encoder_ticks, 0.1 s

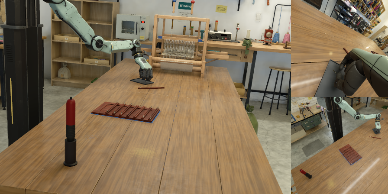R joints -60 40 52 -36 -93 91, 507 498 16, -2 1 -100, 84 -54 -3, 2, tips 22 41 129, 24 72 131, 8 52 90, -13 49 79. Torso joints 610. Base. Camera 1140 -1741 566, -26 93 -28, 96 29 7
1368,2502,2635,1642,994,3086,2,22,41,129,24,72,131,8,52,90,-13,49,79,610,0,0,2048

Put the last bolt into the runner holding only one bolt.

1368,2508,2622,1642,1000,3090,2,22,42,129,24,72,131,7,52,89,-13,49,79,610,0,0,2048
